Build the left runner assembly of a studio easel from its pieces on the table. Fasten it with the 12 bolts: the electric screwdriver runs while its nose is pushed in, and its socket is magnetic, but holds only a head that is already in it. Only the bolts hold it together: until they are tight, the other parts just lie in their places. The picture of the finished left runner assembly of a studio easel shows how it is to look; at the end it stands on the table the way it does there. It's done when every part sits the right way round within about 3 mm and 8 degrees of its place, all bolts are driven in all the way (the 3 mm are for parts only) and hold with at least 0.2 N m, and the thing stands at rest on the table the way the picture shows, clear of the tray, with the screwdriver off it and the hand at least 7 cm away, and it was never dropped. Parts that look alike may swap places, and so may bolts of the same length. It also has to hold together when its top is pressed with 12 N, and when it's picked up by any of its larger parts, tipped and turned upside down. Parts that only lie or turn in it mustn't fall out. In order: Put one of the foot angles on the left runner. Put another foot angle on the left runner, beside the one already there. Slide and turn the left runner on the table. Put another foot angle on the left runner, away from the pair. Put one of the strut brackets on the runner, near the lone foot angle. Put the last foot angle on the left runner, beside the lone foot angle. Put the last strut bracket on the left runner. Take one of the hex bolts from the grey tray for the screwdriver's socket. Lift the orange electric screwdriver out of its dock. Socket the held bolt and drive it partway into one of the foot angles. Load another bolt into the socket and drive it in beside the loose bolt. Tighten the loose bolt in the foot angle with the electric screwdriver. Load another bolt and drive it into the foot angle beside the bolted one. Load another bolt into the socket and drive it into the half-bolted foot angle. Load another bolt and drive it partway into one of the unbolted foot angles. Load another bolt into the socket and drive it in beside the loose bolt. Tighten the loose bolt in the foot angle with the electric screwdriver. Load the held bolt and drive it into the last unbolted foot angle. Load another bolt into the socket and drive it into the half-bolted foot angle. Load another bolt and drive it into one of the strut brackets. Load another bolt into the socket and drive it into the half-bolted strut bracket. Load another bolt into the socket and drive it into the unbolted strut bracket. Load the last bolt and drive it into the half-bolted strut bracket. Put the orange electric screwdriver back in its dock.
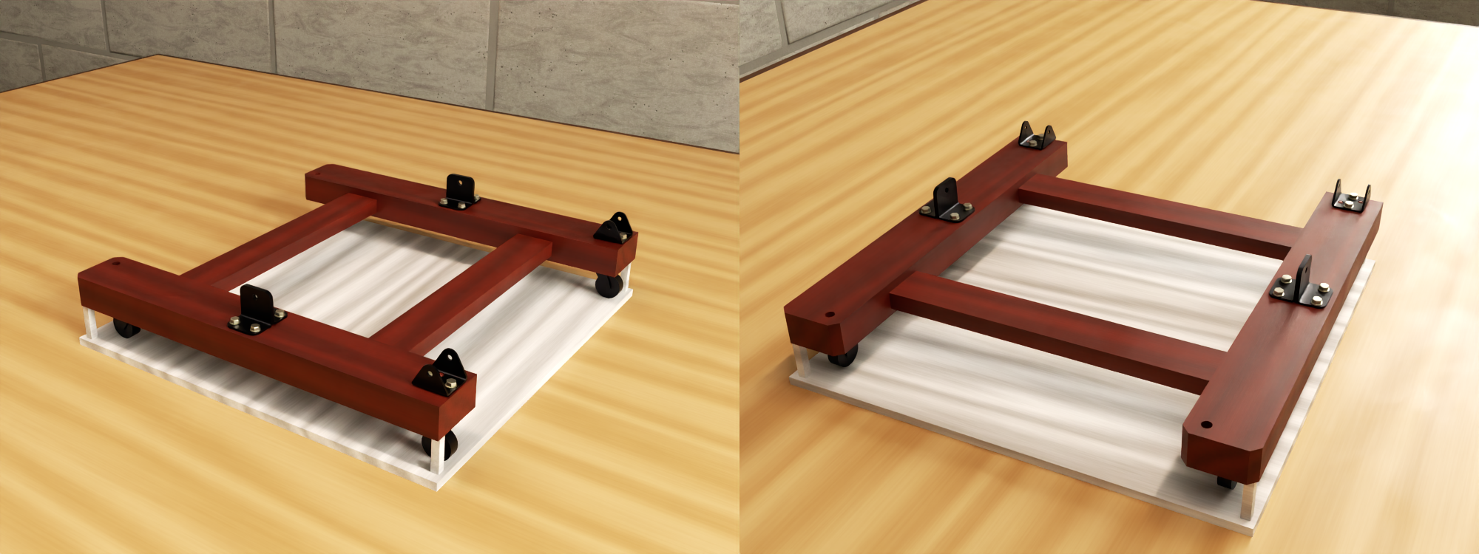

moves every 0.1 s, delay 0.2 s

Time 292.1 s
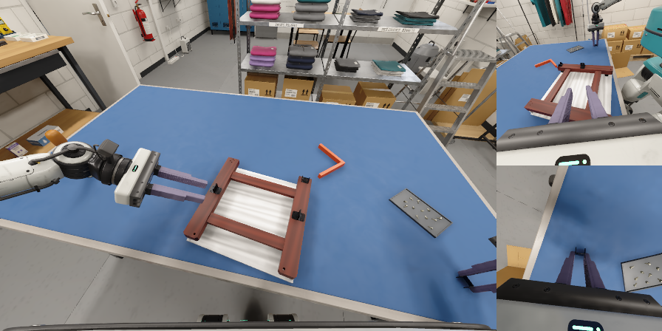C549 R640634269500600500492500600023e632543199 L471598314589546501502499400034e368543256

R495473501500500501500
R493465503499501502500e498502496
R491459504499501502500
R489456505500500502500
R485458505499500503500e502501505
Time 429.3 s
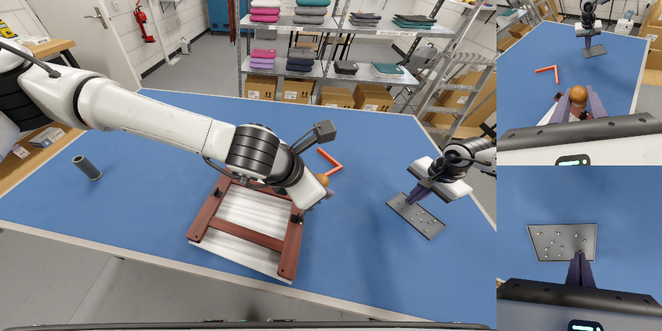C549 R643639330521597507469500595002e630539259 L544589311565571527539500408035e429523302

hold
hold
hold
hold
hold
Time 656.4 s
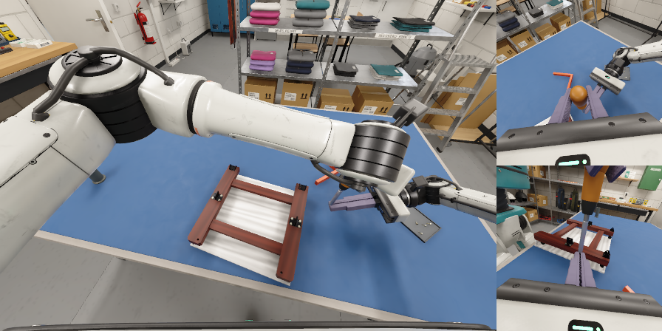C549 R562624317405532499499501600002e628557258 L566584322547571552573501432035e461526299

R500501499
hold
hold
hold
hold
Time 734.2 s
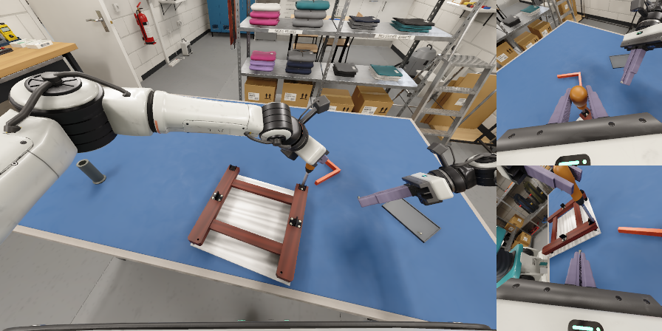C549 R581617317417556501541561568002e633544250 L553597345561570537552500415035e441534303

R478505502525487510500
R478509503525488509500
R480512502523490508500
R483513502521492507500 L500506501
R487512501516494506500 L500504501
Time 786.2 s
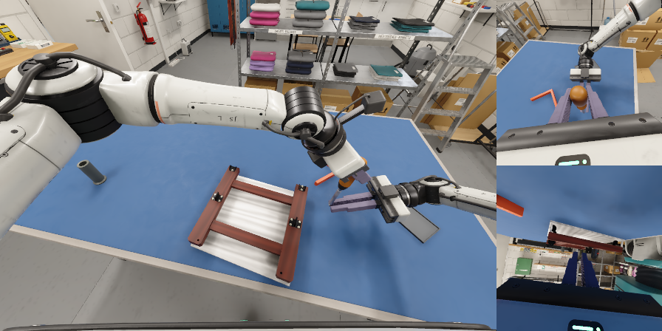C549 R563624318405532500500500400009e627554260 L567584319571569514519501402035e445528303

R531486486 L468496520500493500500
R534484483 L462499525500491500500
R534484481 L459502527500490500500e468494497
R530485483 L457503528500490501500
R523489486 L456502529500489501500
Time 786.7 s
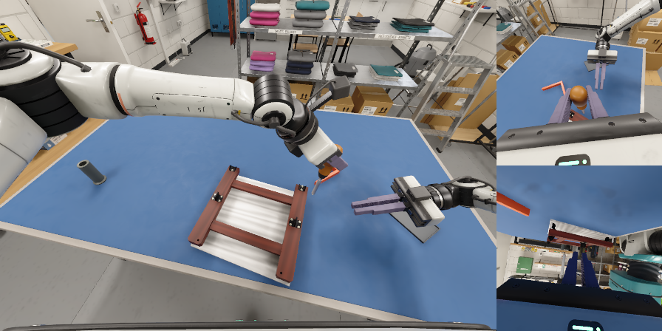C549 R578618312405533501499500400009e631550253 L552582328569569522530500405035e433526302

R515494491 L456503529499489500500
R508496496 L456502528500490500500
L455503528500490500500
R500499499 L455502529500490500500
L455502529500490501500
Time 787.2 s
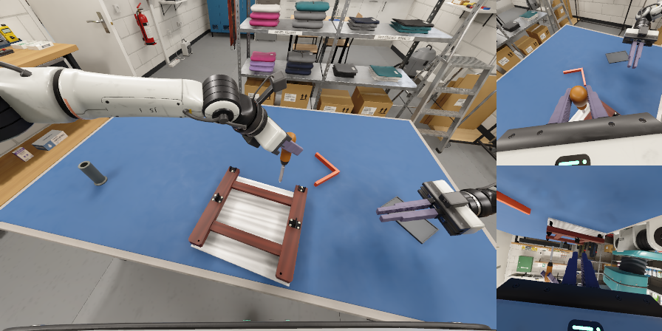C549 R589614305405532500499500400009e633548248 L528585344563569535548500412035e415527299

L455502528500489501500
L456502528500489500500
L458503527500490500500
L462505524500491500500e486501491
L470508519500493500500
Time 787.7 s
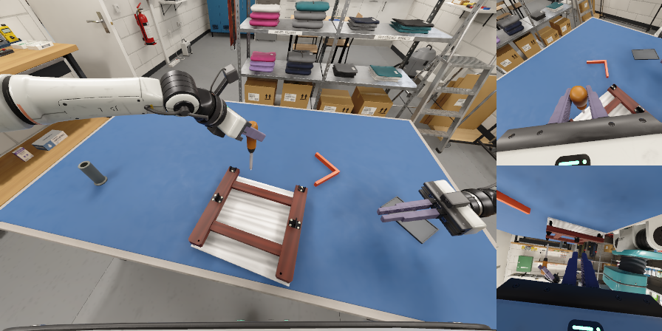C549 R589613305405532500500500400009e633548248 L504586359555569546565500424035e402529293

L479510514500495500500
L488512508500497500500
L495514503
L499511501
L500507500
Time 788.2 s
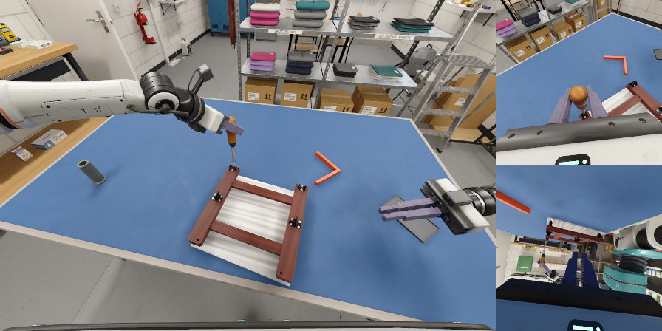C549 R590612305405532500500500400009e634547247 L489590369549569552573500431035e397530290

L500503499
L500501499
hold
hold
hold
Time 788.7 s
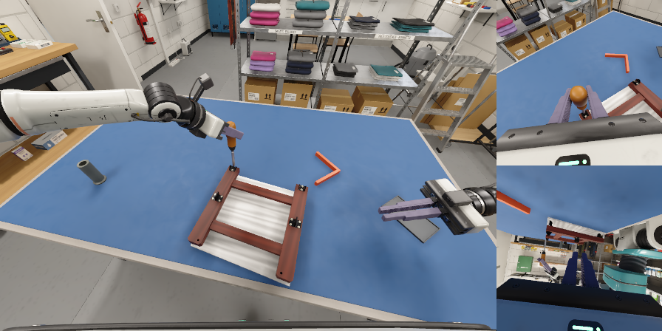C549 R589612305405532500500500400009e634547247 L489594369549569552573500432035e397531290

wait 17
L499500500
L499501500
L500502500
L500503500
L500502500
L500501500
L501501500
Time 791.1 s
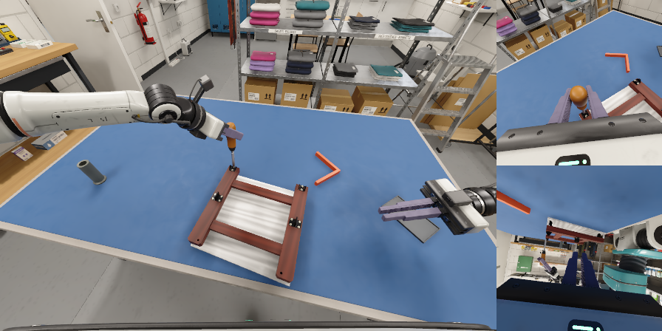C549 R589612305405532500500500400009e634547247 L489595369549569552573500432035e397532290

L501501500
L500501500
hold
hold
hold
hold
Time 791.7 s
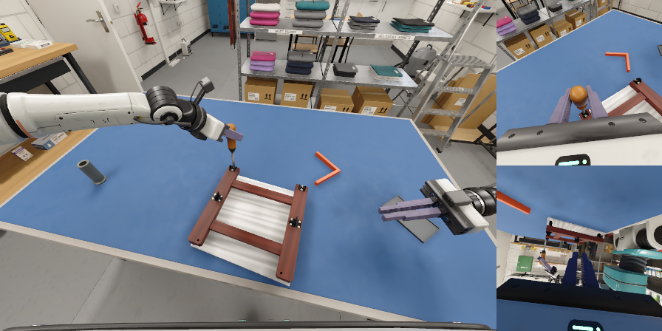C549 R589612305405532500500500400009e634547247 L489596369549570552573500432035e397532291

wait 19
L500501500
L500502500
L500505500
L500507500
L500507500
L500507500
hold
hold
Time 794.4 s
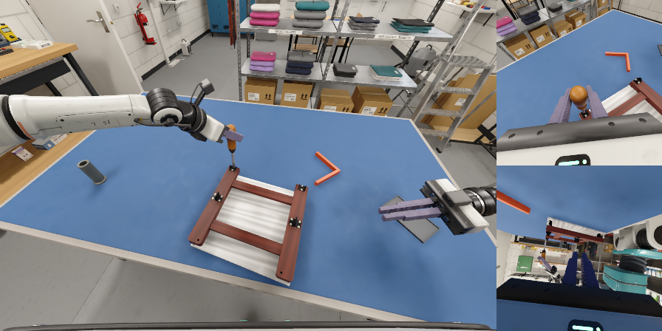C549 R589612305405532500500500400009e634547247 L489596369549569553573500432035e397533291

hold
hold
L500506500
hold
L500506500
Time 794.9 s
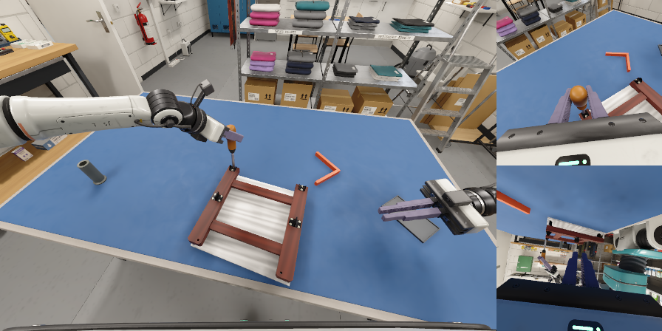C549 R589612305405532500500500400009e634547248 L489597369549569553573500432035e397533291

hold
hold
hold
hold
L500506500
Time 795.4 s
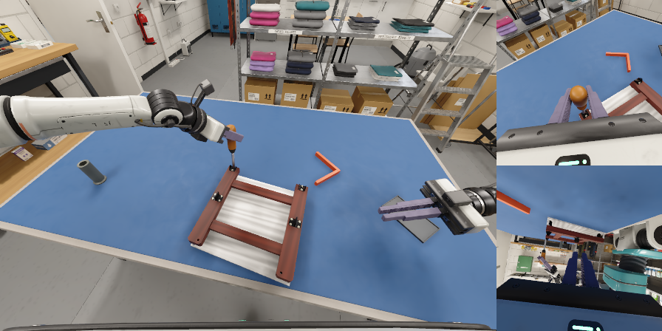C549 R589612305405532500500500400009e634547248 L489597369549569553573500432035e397533291

hold
hold
L500506499
L500507499
hold
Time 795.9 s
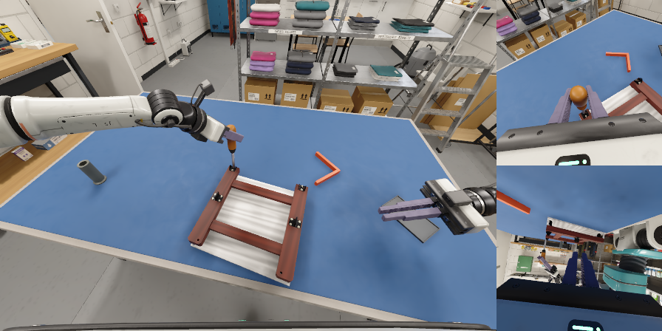C549 R589612305405532500500500400009e634547247 L489597369549569553573500432035e397533291

hold
hold
hold
hold
hold
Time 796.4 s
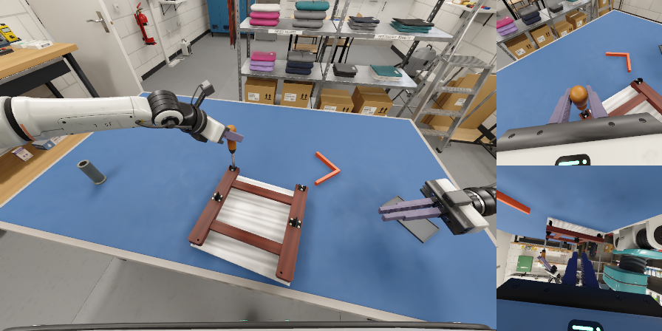C549 R589612305405532500500500400009e634547247 L489597369549569553573500432035e397534291

hold
hold
L499507499
hold
hold
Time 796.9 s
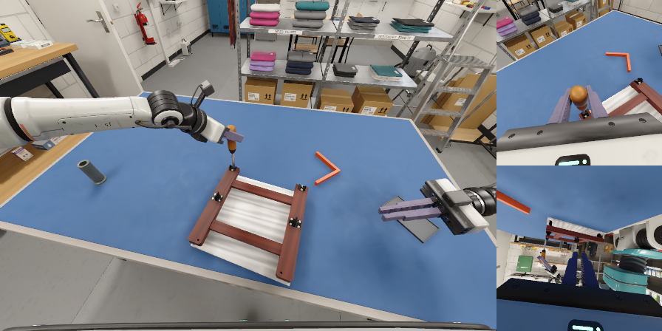C549 R589612305405532500500500400009e634547247 L489597369549569553573500432035e397534291

hold
hold
hold
L500507499
hold
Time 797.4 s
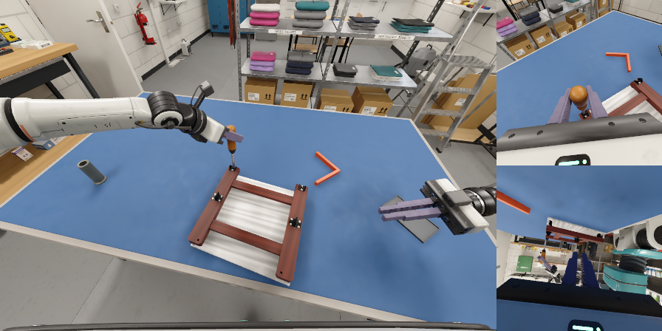C549 R589612305405532500500500400009e634547247 L489597369550569553573500432035e397534291

L499502500499499501500
L499497500499497501500
L499495500
L499493499
L499486499
